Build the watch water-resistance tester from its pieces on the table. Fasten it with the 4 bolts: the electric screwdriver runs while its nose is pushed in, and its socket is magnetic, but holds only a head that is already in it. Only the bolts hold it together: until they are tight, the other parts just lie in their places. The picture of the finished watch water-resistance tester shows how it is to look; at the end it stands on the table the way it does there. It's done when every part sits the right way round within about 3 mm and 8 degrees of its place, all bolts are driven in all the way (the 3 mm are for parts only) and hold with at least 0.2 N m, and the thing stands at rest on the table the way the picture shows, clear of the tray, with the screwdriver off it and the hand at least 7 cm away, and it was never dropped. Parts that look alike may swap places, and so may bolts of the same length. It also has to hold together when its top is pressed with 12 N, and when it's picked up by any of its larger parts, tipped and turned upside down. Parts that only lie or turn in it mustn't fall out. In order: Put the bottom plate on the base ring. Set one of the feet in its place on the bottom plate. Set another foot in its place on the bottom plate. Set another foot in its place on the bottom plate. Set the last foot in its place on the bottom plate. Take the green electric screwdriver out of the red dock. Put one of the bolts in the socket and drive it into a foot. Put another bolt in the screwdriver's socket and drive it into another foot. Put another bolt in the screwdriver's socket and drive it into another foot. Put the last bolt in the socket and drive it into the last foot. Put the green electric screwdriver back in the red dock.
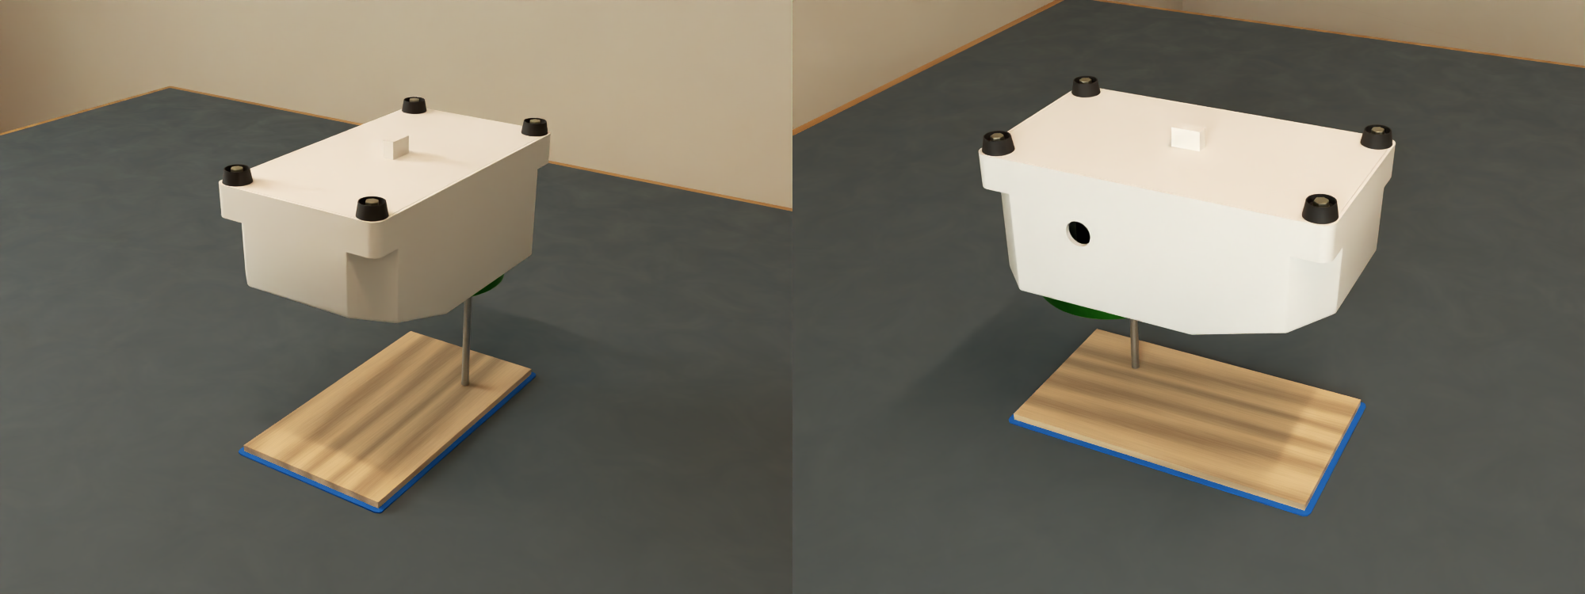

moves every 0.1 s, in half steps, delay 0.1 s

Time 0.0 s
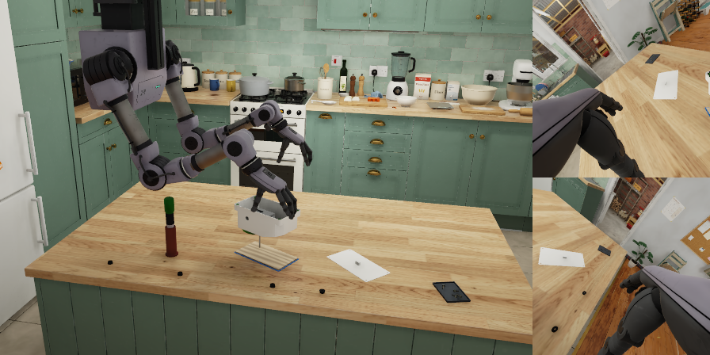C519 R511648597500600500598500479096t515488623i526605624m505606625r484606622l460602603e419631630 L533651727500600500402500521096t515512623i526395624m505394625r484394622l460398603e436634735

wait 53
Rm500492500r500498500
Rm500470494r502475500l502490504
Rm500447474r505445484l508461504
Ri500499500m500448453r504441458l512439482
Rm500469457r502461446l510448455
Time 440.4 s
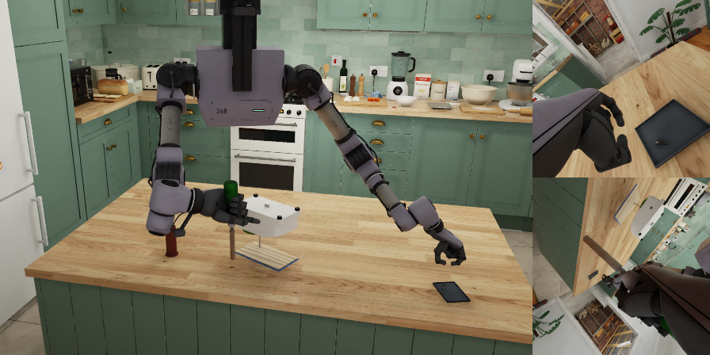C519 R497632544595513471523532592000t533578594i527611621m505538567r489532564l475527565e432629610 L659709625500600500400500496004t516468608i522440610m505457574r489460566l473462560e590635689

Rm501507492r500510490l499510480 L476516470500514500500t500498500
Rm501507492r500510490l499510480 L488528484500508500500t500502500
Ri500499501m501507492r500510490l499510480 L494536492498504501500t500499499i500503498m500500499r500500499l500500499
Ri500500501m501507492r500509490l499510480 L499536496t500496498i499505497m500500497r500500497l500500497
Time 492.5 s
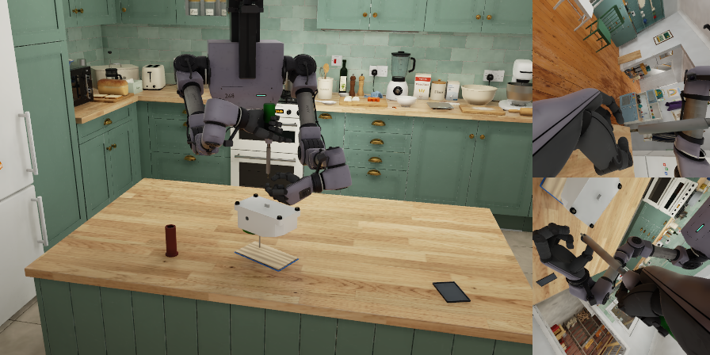C519 R521595618596515476518533592000t533578594i526609621m505538566r489532564l475528565e452615671 L508637624412494546544457579011t516472608i523435610m505457574r489460566l473462559e548634702

R466526560501512502500m501507492r500509490l499510480 L548502516485502471500
R459540571501514502500i500501500m501507492r500509490l499510480 L551500516484502470500
R456548573500516500500m501507492r500510490l499510480 L552500515482502468500
R457552575500516500500i500502500m501507492r500510490l499511480 L551502513481502469500
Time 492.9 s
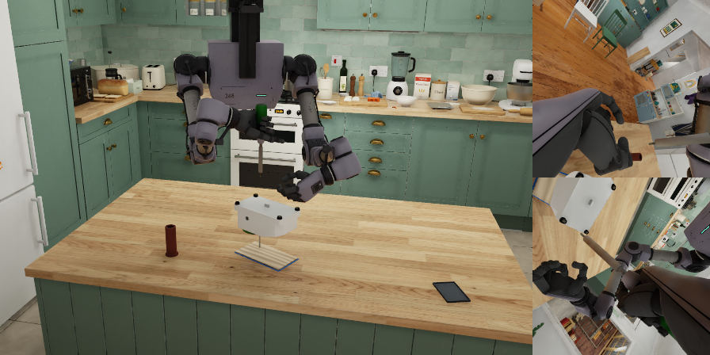C519 R513601630593515466528534590000t533578594i526609622m505537566r489532564l475528565e449627681 L518638626413518546536458583011t516472608i523435610m505457574r489460566l473462559e553635704

R457552577501514502500m501507492r500510490l499511480 L550504514481502469500
R455552579501514502500m501507492r500510490l499510480 L551506516481502466500
R454550577501514502500m501507492r500510490l499510480 L549504517482502468500
R451552577503514500500m501507492r500510490l499510480 L552502515481502469500
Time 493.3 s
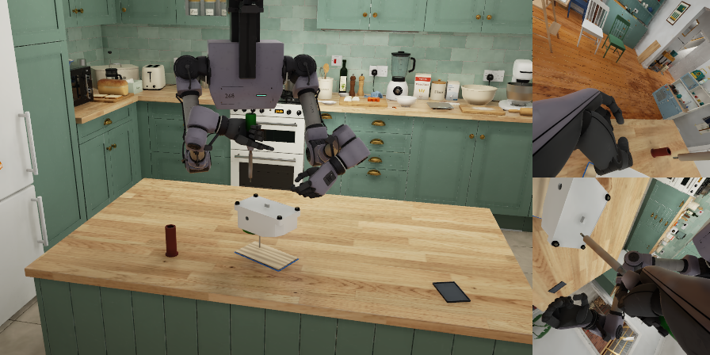C519 R503613648587515454539534585000t533578594i527611622m505538566r489532564l475528565e440645706 L531640630423547542526463589011t516472608i523435610m505457574r489460566l473462559e558636707

R451552577502514499500m501507492r500510490l499510480 L552502515481502469500
R454552574500514500500i500499499m501507492r500509490l499510480 L548504516482502468500
R456552573501514502500m501507492r500509490l499511480 L549504517482502468500
R461548567501514502500i500500499m501507492r500510490l499511480 L548506518484502470500
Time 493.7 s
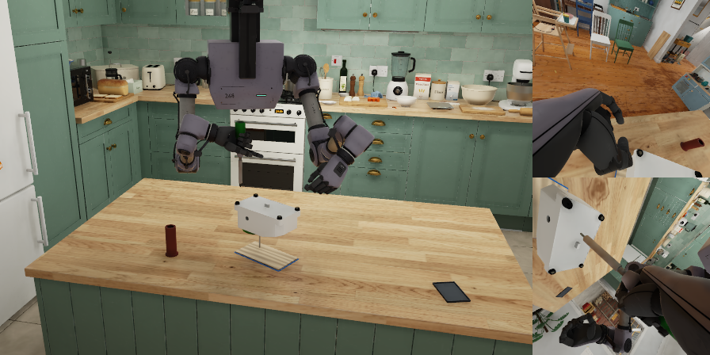C519 R494623662583515446548533581000t533578594i526610621m505538566r489532564l475528565e429651724 L541642633435566536520470593011t516472608i523435610m505457574r489460566l473462559e560637709

R472546548500510500500m501507492r500510490l499511480 L549504517482502468500
R481544528500506500500m501507492r500510490l499510480 L546506517482502468500
R490540510m501507492r500509490l499510480 L547506514482502468500
R496536501i500500501m501507492r500509490l499510480 L548508516482502468500
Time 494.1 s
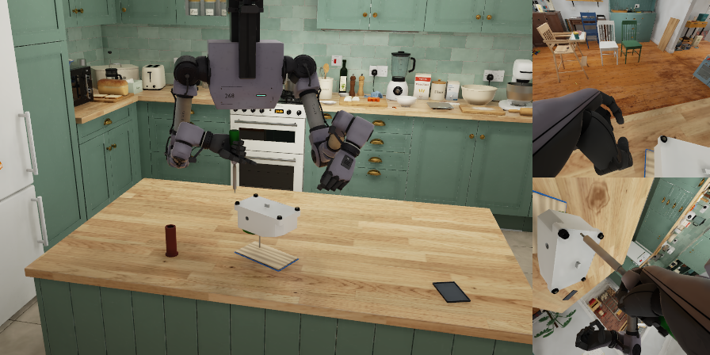C519 R488632670579514440553534578000t533578594i526610621m505538566r489532564l475528565e418651744 L551643636452584527515478596011t516472608i523435610m505457574r489460566l473462559e563639714

R500524500m501507493r500509490l499511480 L549506517482502468500
Rm501507493r500510490l499511480 L549506517482502468500
R500500500m501507493r500510490l499511480 L548506516482502468500
Rm501507492r500509490l499510480 L548506516481502469500
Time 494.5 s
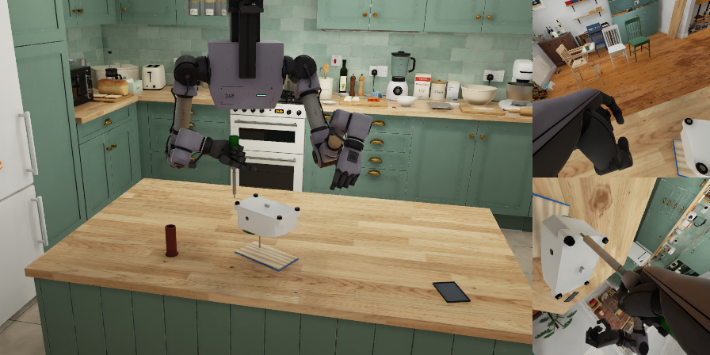C519 R488637670579514440553534578000t533578594i526611622m505538566r489532564l475528565e417651747 L563645639474595515512488598011t516472608i523435610m505457574r489460566l473462559e564641720

Rm501507492r500509490l499510480 L546506517482502468500
Ri500501499m501507492r500509490l499510480 L542506518485502471500
Rm501507492r500510490l499510480 L531506514488502479500
Ri500500499m501507492r500510490l499511480 L522504508490502485500
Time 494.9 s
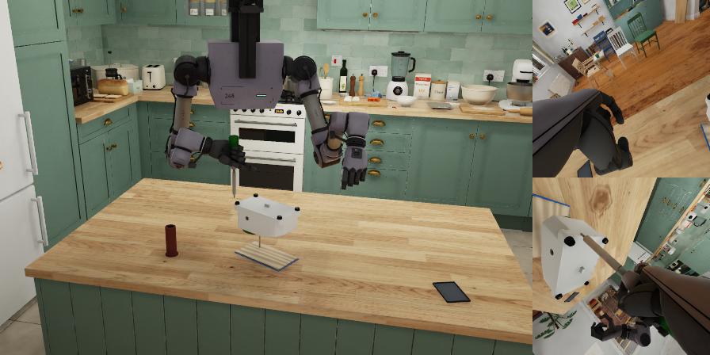C519 R488637670579514440553534578000t533578594i527611621m505538566r489532564l475528565e417651747 L573647642494600503512498599011t516472608i523435610m505457574r489460566l473462559e566644728

Ri500499500m501507492r500510490l499511480 L512502503
Rm501507492r500509490l499510480 L506500501498500497500
Ri500499501m501507492r500509490l499510480
Ri500499501m501507492r500509490l499510480
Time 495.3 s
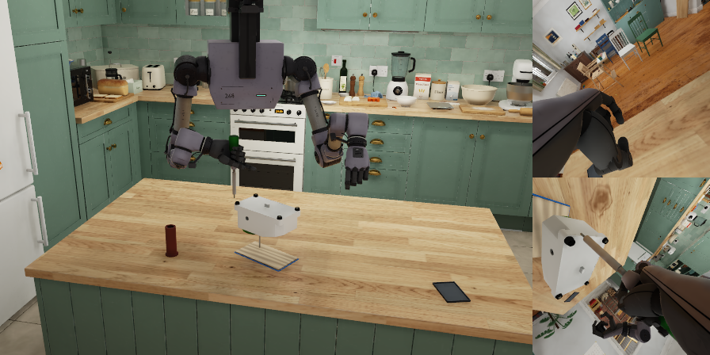C519 R488636670579514440553534578000t533578594i526610621m505538566r489532564l475528565e417651747 L576647643500600500513500599011t516472608i523435610m505457574r489460566l473462559e568645731

Rm501507492r500510490l499511480
Rm501507492r500510490l499511480
Rm501507492r500510490l499510480
Rm501507492r500509490l499510480
Rm501507492r500509490l499510480
Ri500501499m501507492r500510490l499511480
Rm501507492r500510490l499511480
Rm501507492r500510490l499510480
Rm501507492r500509490l499510480
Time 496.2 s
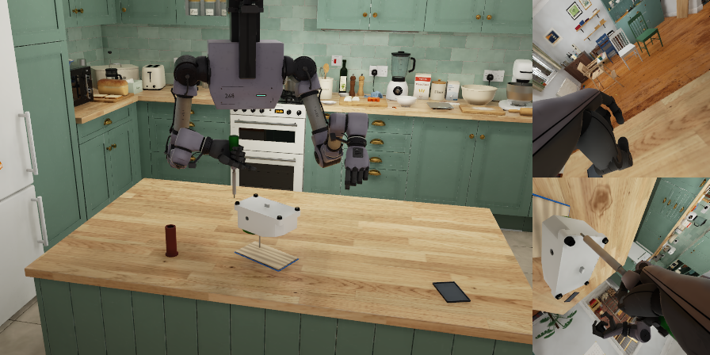C519 R488636670579514440553534578000t533578594i526610621m505538566r489532564l475528565e417651747 L575647643500600500513500599011t516472608i523435610m505457574r489460566l473462559e567645731

Rm501507492r500509490l499510480
Ri500499501m501507492r500510490l499511480
Rm501507492r500510490l499511480
R502498496m501507492r500510490l499510480
R504498492m501507492r500509490l499510480
R506498488m501507492r500509490l499510480
R506500488m501507492r500510490l499511480
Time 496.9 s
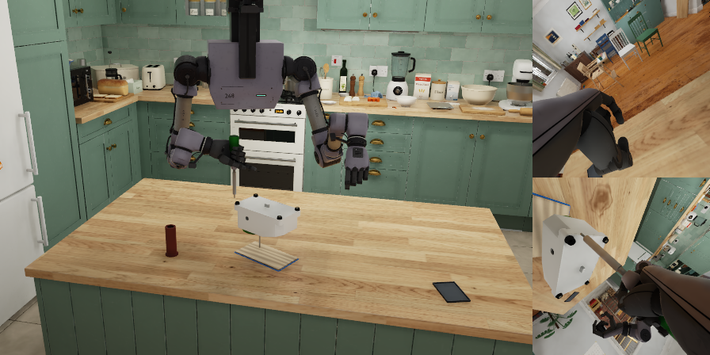C519 R488636670579514440553534578000t533578594i526610622m505538566r489532564l475528565e418651746 L575647643500600500513500599011t516472608i523435610m505457574r489460566l473462559e567645731

R506500488i500501500m501507492r500510490l499511480
R504500489m501507492r500510490l499511480
R504500489m501507492r500510490l499510480
R504502489i500501499m501507492r500510490l499510480
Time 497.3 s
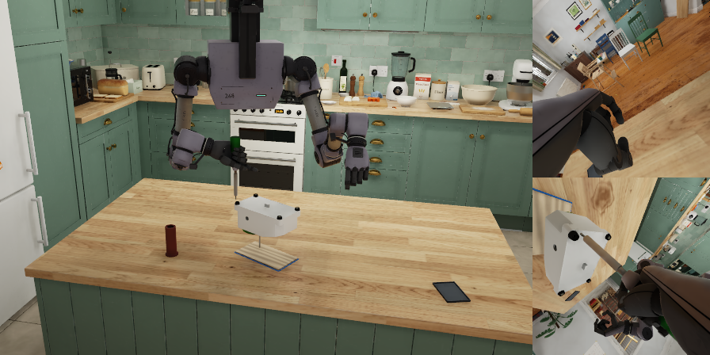C519 R489637667579514440553534578000t533578594i526611622m505538566r489532564l475528565e420651744 L575647643500600500513500599011t516472608i523435610m505457574r489460566l473462559e567645731

R505502491i500500499m501507492r500510490l499510480
R505504491i500501499m501507492r500510490l499511480
R504504492i500499500m501507492r500510490l499511480
R502504496m501507492r500510490l499510480
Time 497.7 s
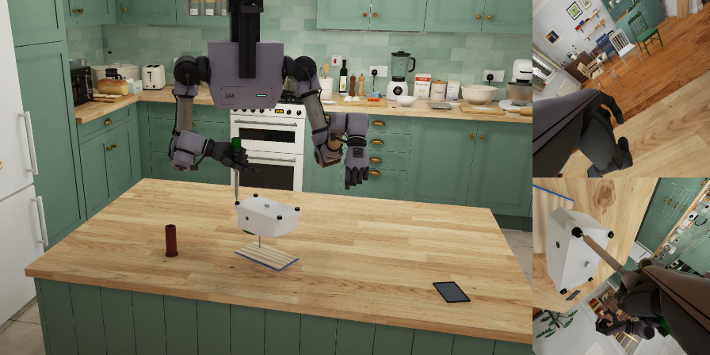C519 R490637665579514440553534578000t533578594i527611621m505538566r489532564l475528565e421652742 L575647643500600500513500599011t516472608i523435610m505457574r489460566l473462559e567645731

R502506499m501507492r500509490l499510480
Rm501507492r500510490l499510480
R500504500m501507492r500510490l499511480
Rm501507492r500510490l499511480
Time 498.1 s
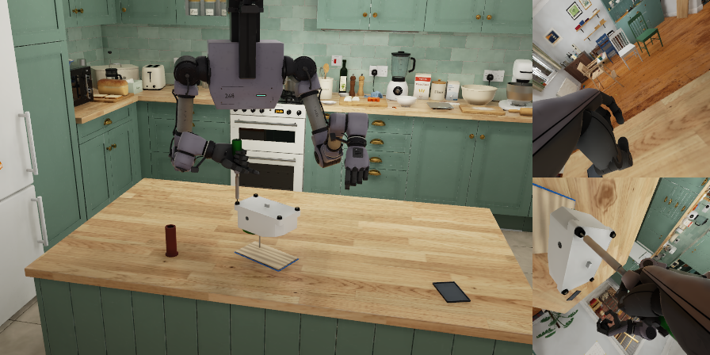C519 R491638665579514440553534578000t533578594i526610621m505538566r489532564l475528565e422652742 L575647643500600500513500599011t516472608i523435610m505457574r489460566l473462559e567645731

R500502500i500499501m501507492r500510490l499511480
R499502498m501507492r500510490l499510480
Rm501507492r500510490l499510480
R500502500m501507492r500510490l499511480
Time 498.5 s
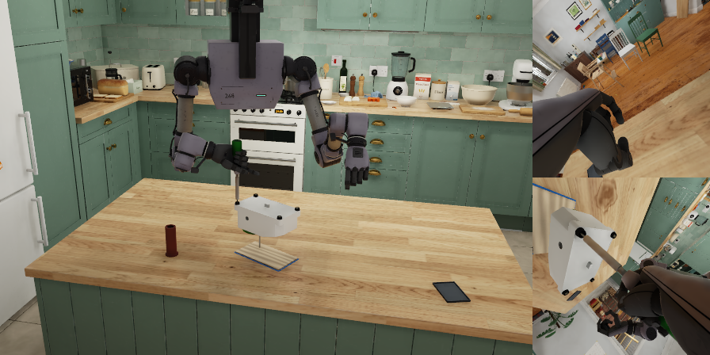C519 R491639664579514440553533578000t533578594i526609622m505538566r489532564l475528565e422652742 L575647643500600500513500599011t516472608i523435610m505457574r489460566l473462559e567645731

Rm501507492r500509490l499511480
R501502502i500501500m501507492r500510490l499510480
R501502502m501507492r500510490l499510480
Rm501507492r500510490l499511480
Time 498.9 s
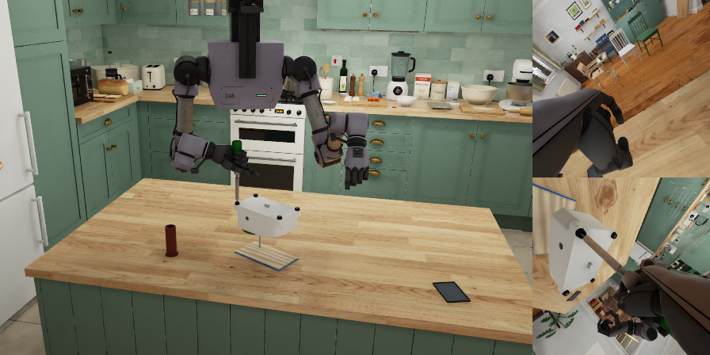C519 R491640665579514440553534578000t533578594i526609622m505538566r489532564l475528565e422652743 L575647643500600500513500599011t516472608i523435610m505457574r489460566l473462559e567645731

Ri500501499m501507492r500510490l499511480
R498500501i500500499m501507492r500510490l499510480
R498502501i500501499m501507492r500510490l499510480
Rm501507492r500510490l499510480
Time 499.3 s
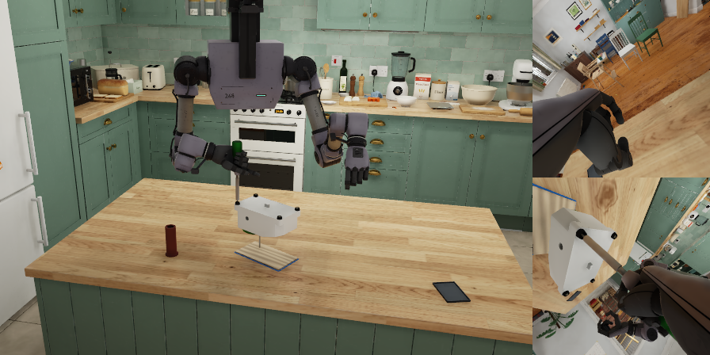C519 R491640665579514440553534578000t533578594i526610621m505538566r489532564l475528565e422652743 L575647643500600500513500599011t516472608i523435610m505457574r489460566l473462559e567645731

R500502500m502507492r500510490l499511480
R500504500i500499500m502507492r500510490l499511480
R500504500m502507492r500510490l499511480
R502504499m502507492r500510490l499510480
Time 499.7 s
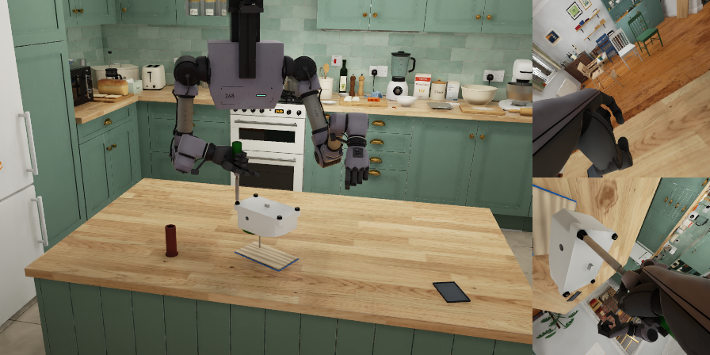C519 R491641665579514440553534578000t533578594i527611621m505538566r489532564l475528565e422652744 L575647643500600500513500599011t516472608i523435610m505457574r489460566l473462559e567645731

R502504499i500499501m502507492r500510490l499510480
R500498500m502507492r500510490l499511480
Rm502507492r500510491l499511480
R500498500m502507492r500510490l499511480
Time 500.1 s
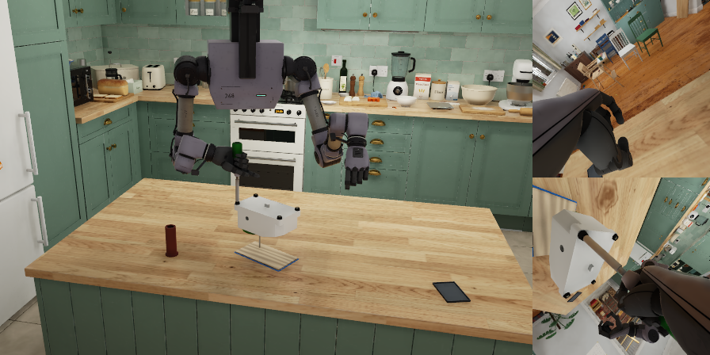C519 R491641665579515440553534578000t533578594i526610621m505538566r489532564l475528565e423652744 L575647643500600500513500599011t516472608i523435610m505457574r489460566l473462559e567645731

Rm502507492r500509490l499510480
Ri500501500m502507492r500509490l499510480
Rm502507492r500509490l499510480
Rm502507492r500510490l499511480
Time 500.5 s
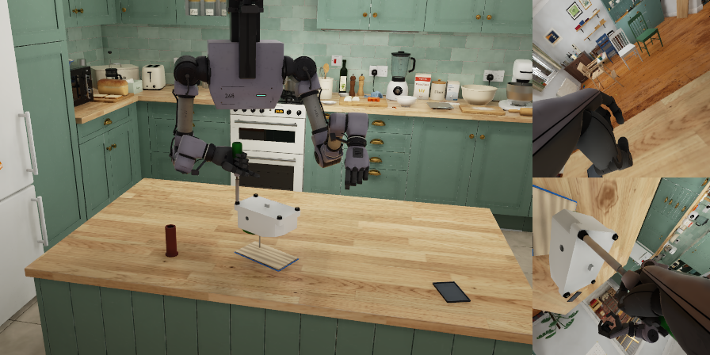C519 R491641665579515440553534578000t533578594i526610622m505538566r489532564l475528565e423652744 L575647643500600500513500599011t516472608i523435610m505457574r489460566l473462559e567645731

Ri500501500m502507492r500510490l499511480
R502502499i500501499m502507492r500509490l499511480
R502506499i500500499m502507492r500509490l499510480
R500510500m502507492r500509490l499510480
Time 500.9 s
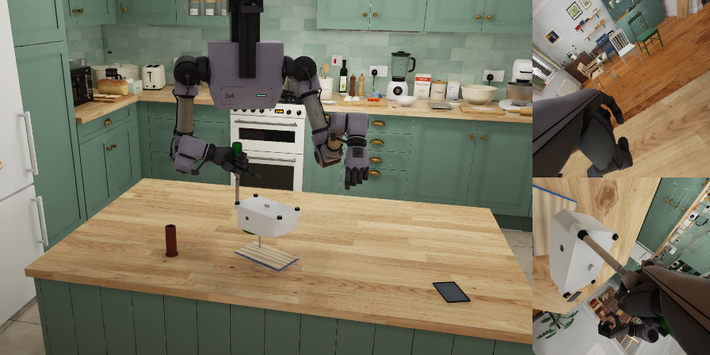C519 R491641665579515440553534578000t533578594i527611621m505538566r489532564l475528565e423652744 L575647643500600500513500599011t516472608i523435610m505457574r489460566l473462559e567645731

Rm502507492r500510490l499511480
Rm502507492r500510491l499511480
R500506500m502507492r500510491l499511480
Ri500499501m502507492r500509490l499511480
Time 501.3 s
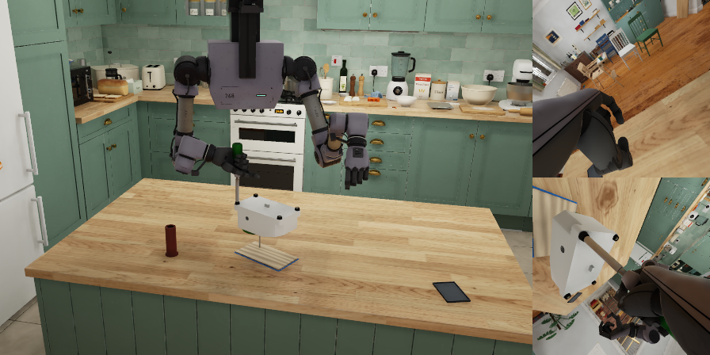C519 R491642665579515440553533578000t533578594i527611621m505538566r489532564l475528565e423652744 L575647642500600500513500599011t516472608i523435610m505457574r489460566l473462559e567645731

R500506500m502507492r500509490l499511480
R500506500m502507492r500509490l499511480
R500508500m502507492r500509490l499511480
Rm502507492r500510490l499511480
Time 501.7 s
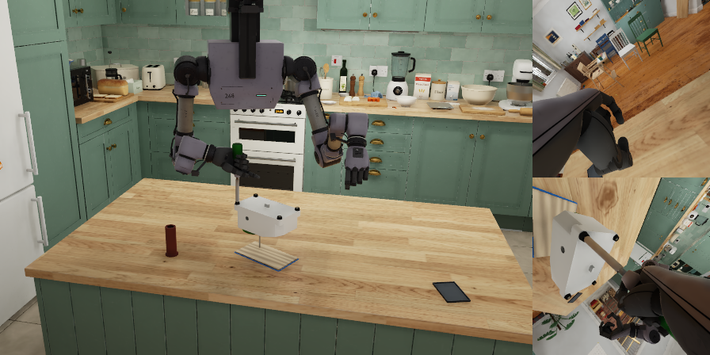C519 R491642665579516440553533578000t533578594i526610621m505538566r489532564l475528565e423652744 L575647643500600500513500599011t516472608i523435610m505457574r489460566l473462559e567645731

Rm502507492r500510490l499511480
Rm502507492r500510490l499511480
Rm502507492r500509490l499511480
R500506500m502507492r500509491l499511480
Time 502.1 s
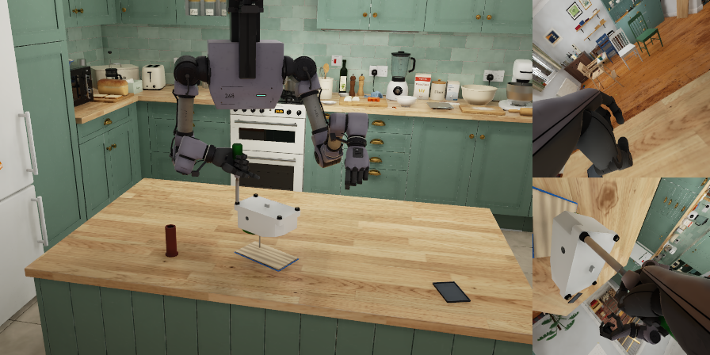C519 R491643665579516440553533578000t533578594i526610622m505538566r489532563l475528565e423652744 L575647643500600500513500599011t516472608i523435610m505457574r489460566l473462559e567645731

Rm502507492r500510491l499511480
R498508501m502507492r500510490l499511480
Rm502507492r500509490l499511480
R500506500m502507492r500509490l499511480
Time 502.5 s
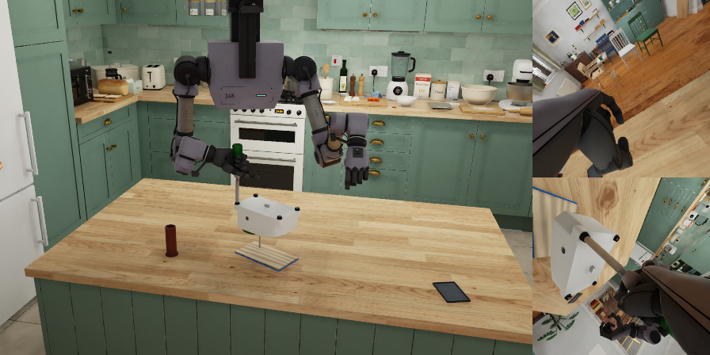C519 R491643665579516440553533578000t533578594i526610622m505538566r489532564l475528565e423652744 L575647643500600500513500599011t516472608i523435610m505457574r489460566l473462559e567645731

Rm502507492r500509490l499511480
R500506500m502507492r500510490l499511480
Rm502507492r500510490l499511480
Rm502507492r500509490l499511480
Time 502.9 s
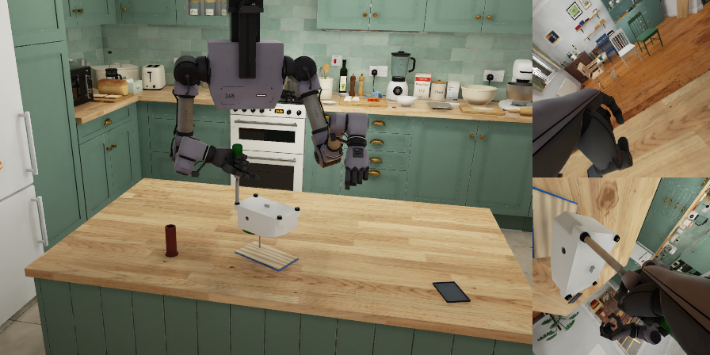C519 R491643665579516440553533578000t533578594i526610622m505538566r489532563l475528565e423652744 L575647643500600500513500599011t516472608i523435610m505457574r489460566l473462559e567645731

R500508500m502507492r500509490l499511480
Ri500501499m502507492r500510491l499511480
Rm502507492r500510491l499511480
Rm502507492r500510491l499511480
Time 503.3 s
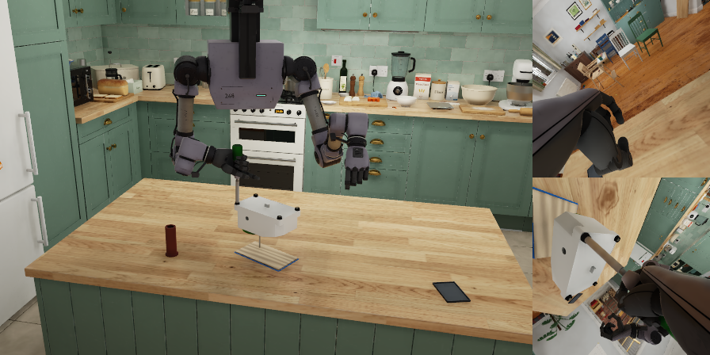C519 R491643665579516440553533578000t533578594i526610621m505538566r489532563l475528565e423652744 L575647643500600500513500599011t516472608i523435610m505457574r489460566l473462559e567645731

Rm502507492r500509490l499511480
R498506501i500499500m502507492r501509490l499511480
Ri500499501m502507492r501509490l499511480
Ri500499501m502507492r501509490l499511480
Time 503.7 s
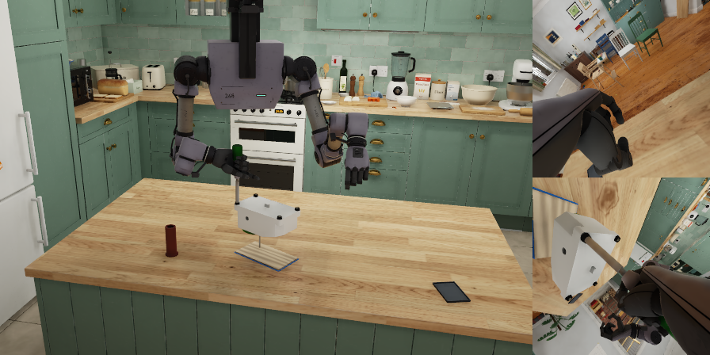C519 R491644665579516440553533578000t533578594i527610621m505538566r489532564l475528565e423652744 L575647643500600500513500599011t516472608i523435610m505457574r489460566l473462559e567645731

R501508502i500499501m502507492r501509490l499511480
R500506500m502507492r501509490l499510480
Rm502507492r501509490l499511480
Ri500501500m502507492r501509490l499511480
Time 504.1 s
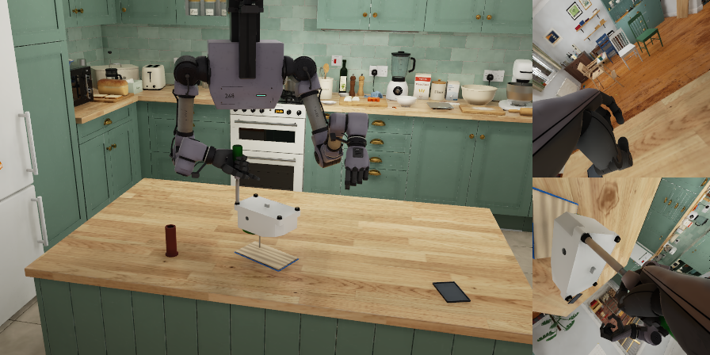C519 R491644665579516440553533578000t533578594i526609622m505538566r489532564l475527565e423652744 L575647642500600500513500599011t516472608i523435610m505457574r489460566l473462559e567645731

Rm502507492r501509490l499511480
Rm502507492r501509490l499511480
Ri500501499m502507492r501509490l499511480
R498496501m502507492r501509490l499511480
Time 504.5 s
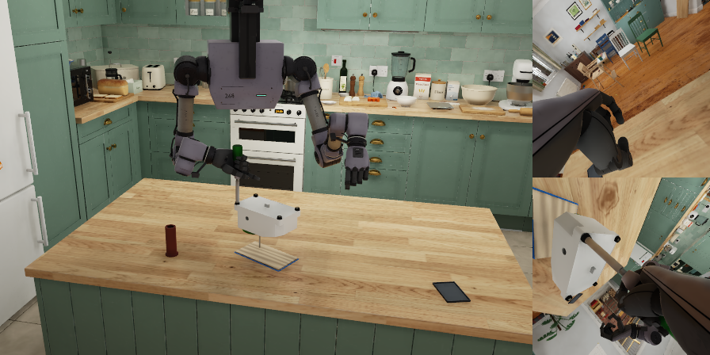C519 R491644665579516440553533578000t533578594i526610622m505538566r489532564l475527565e423652744 L575647643500600500513500599011t516472608i523435610m505457574r489460566l473462559e567645731

R498484501m502507492r501509490l499511481
R495480509m502507492r501509490l499511481
R491478517i500499500m502507492r501509490l499511480
R487486526m502507492r501509490l499511480
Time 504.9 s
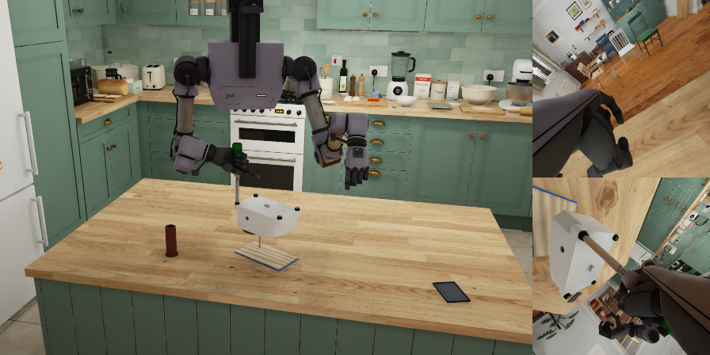C519 R491641665579515440553533578000t533578594i527611621m505538566r489532564l475528565e422652744 L575647643500600500513500599011t516472608i523435610m505457574r489460566l473462559e567645731

R485492527i500499501m502507492r501509490l499511480
R489496519i500499501m502507492r501509490l499511481
Rm502507492r501509490l499511481
Rm502507492r501509490l499511480
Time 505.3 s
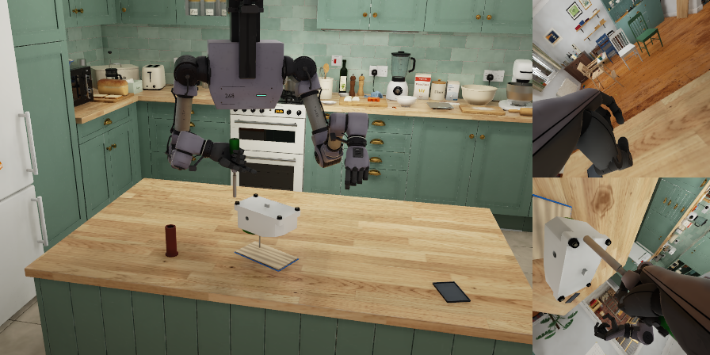C519 R488639670579515440553534578000t533578594i526610621m505538566r489532564l475528565e418651748 L575647643500600500513500599011t516472608i523435610m505457574r489460566l473462559e567645731

Rm502507492r501509490l499511480
Rm502507492r501509490l499511480
Rm502507492r501509490l499511481
Rm502507492r501509490l499511481
Rm502507492r501509490l499511480
Ri500501500m502507492r501509490l499511480
Rm502507492r501509490l499511480
Rm502507492r501509490l499511481
Ri500501499m502507492r501509490l499511481
Rm502507492r501509490l499511481
Rm502507492r501509490l499511480
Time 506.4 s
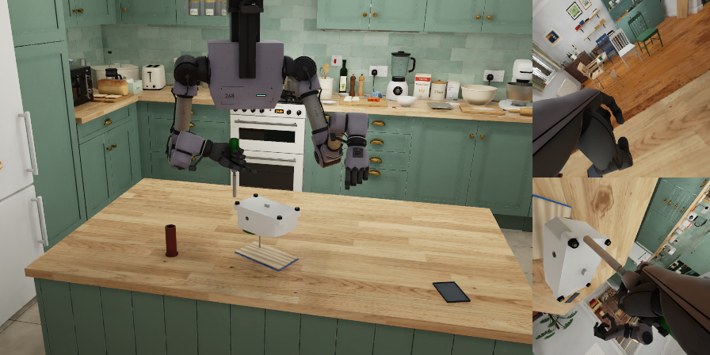C519 R488639670579514440553534578000t533578594i526611621m505538566r489532564l475528565e418651748 L575647643500600500513500599011t516472608i523435610m505457574r489460566l473462559e567645731

Ri500499500m502507492r501509490l499511480
Rm502507492r501509490l499511480
Rm502507492r501509490l499511481
Rm502507492r501509490l499511481
Ri500499500m502507492r501509490l499511481
Rm502507492r501509490l499511480
Rm502507492r501509490l499511480
Ri500499501m502507492r501509490l499511480
Rm502507492r501509490l499511481
Rm502507492r501509490l499511481
Ri500501500m502507492r501509490l499511481
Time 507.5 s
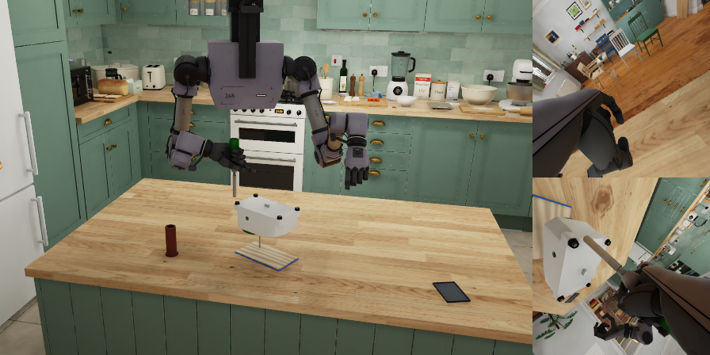C519 R488639670579514440553534578000t533578594i526609622m505538566r489532564l475528565e418651748 L575647643500600500513500599011t516472608i523435610m505457574r489460566l473462559e567645731

Rm502507492r501509490l499511480
Ri500502500m502507492r501509490l499511480
Rm502507492r501509490l499511480
Ri500501500m502507492r501509490l499511481
Ri500502499m502507492r501509490l499511481
Rm502507492r501509490l499511481
Rm502507492r501509490l499511480
Rm502507492r501509490l499511480
Rm502507491r501509490l499511480
Ri500499500m502507491r501509490l499511481
Rm502507492r501509490l499511481
Ri500498500m502507492r501509490l499511481
Ri500497500m502507492r501509490l499511480
Rm502507492r501509490l499511480
Ri500498500m502507492r501509490l499511481
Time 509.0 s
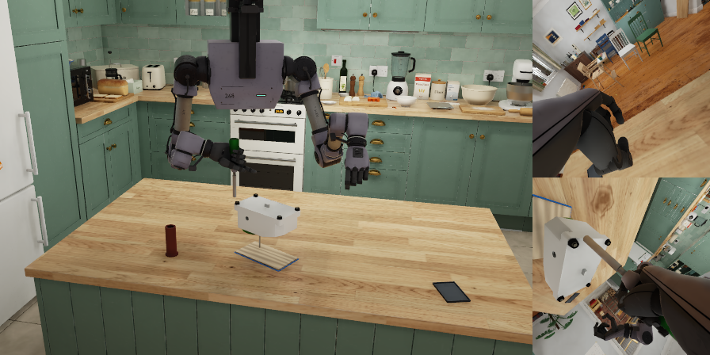C519 R488639670579514440553534578000t533578594i526609621m505538566r489532564l475527565e418651748 L575647643500600500513500599011t516472608i523435610m505457574r489460566l473462559e567645731

Rm502507492r501509490l499511481
Ri500500501m502507492r501509490l499511481
Rm502507492r501509490l499511480
Ri500499501m502507492r501509490l499511480
Ri500501500m502507492r501509490l499511481
Rm502507492r501509490l499511481
Ri500502499m502507492r501509490l499511481
Rm502507492r501509490l499511480
Rm502507492r501509490l499511480
Rm502507492r501509490l499511481
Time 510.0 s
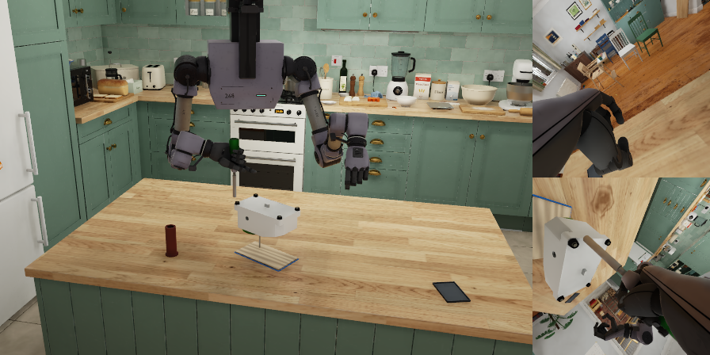C519 R488639670579514440553534578000t533578594i526610621m505538566r489532564l475527565e418651748 L575647643500600500513500599011t516472608i523435610m505457574r489460566l473462559e567645731

Rm502507492r501509490l499511481
Rm502507492r501509490l499511481
Rm502507492r501509490l499511480
Ri500500501m502507492r501509490l499511480
Rm502507492r501509490l499511481
Rm502507492r501509490l499511481
Rm502507492r501509490l499511481
Rm502507492r501509490l499511480
Ri500499500m502507492r501509490l499511480
Rm502507492r501509490l499511481
Rm502507492r501509490l499511481
Ri500501499m502507492r501509490l499511481
Rm502507492r501509490l499511480
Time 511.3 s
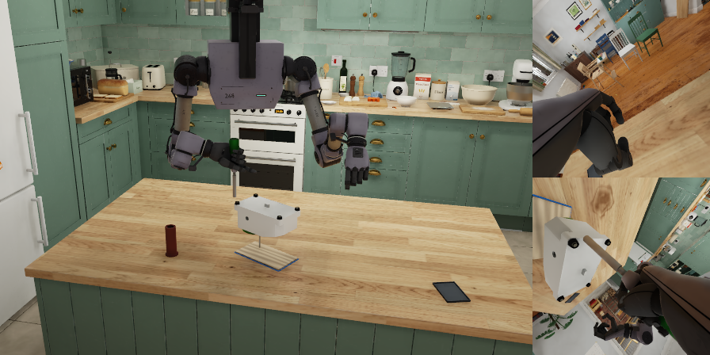C519 R488639670579514440553534578000t533578594i526610621m505538566r489532564l475528565e418651748 L575647643500600500513500599011t516472608i523435610m505457574r489460566l473462559e567645731

Rm502507492r501509491l499511480
Rm502507492r501509491l499511481
Rm502507492r501509490l499511481
Rm502507492r501509490l499511481
Rm502507492r501509490l499511480
R498494501m502507492r501509490l499511480
R496480501m502507492r501509490l499511481
R480466503497498500500i500499501m502507492r501509490l499511481
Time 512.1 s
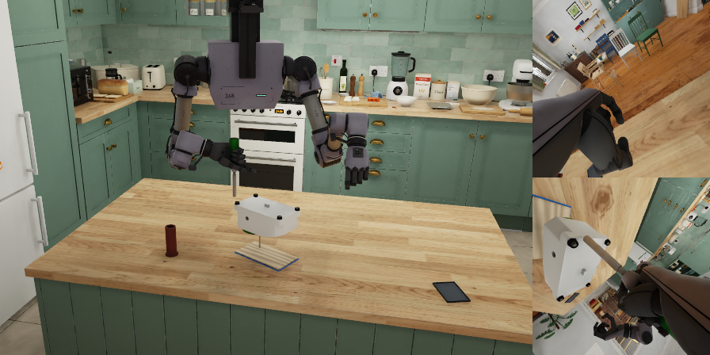C519 R488638671579514440553534578000t533578594i527611621m505538566r489532564l475527565e417651748 L575647643500600500513500599011t516472608i523435610m505457574r489460566l473462559e567645731

R449462510492494496500m502507492r501509490l499511481
R424458517489492496500m502507492r501509490l499511480
R414448520491490495500m502507492r501509490l499511480
R418436519494490492500m502507492r501509490l499511481
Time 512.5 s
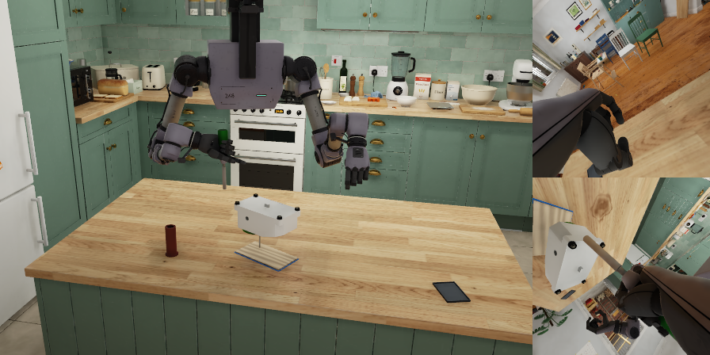C519 R476630673582509443550537578000t533578594i526610622m505538566r489532564l475527565e400646746 L575647643500600500513500599011t516472608i523435610m505457574r489460566l473462559e568645731

R430430517499490493500m502507492r501509490l499511481
R440430517503492495500i500501499m502507492r501509490l499511481
R458438508506494498500m502507492r501509490l499511481
R475454497508498501500i500500499m502507492r501509490l499511481
